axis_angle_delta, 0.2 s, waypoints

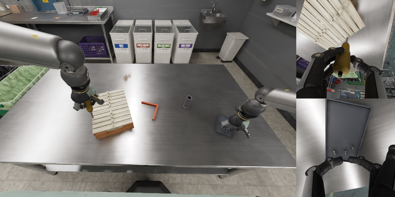R 473 -489 30, 0 0 -100, -24 -97 0, 10, tips 0 -15 129, 23 102 129, 0 13 130, -23 102 129. L 483 306 259, 24 31 -92, -89 45 -8, 30, tips 0 19 144, 23 -13 144, 0 -29 146, -23 -14 145. Base. Camera 132 0 697, 66 1 -75, 2 -100 0

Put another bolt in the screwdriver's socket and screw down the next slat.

right position: 0.0 -0.1 0.0; gripper: 1.0; thumb: 0.0 0.0 0.0; index: 0.0 0.0 0.0; ring: 0.0 0.0 0.0
left position: 1.4 2.9 0.5; rotation: -0.89 0.46 0.00 8.5; gripper: 1.5; thumb: 0.0 -2.6 -1.2; index: 0.0 0.6 -0.2; middle: 0.0 3.3 -1.3; ring: 0.0 0.7 -0.3
base: 0.0 0.0 0.0
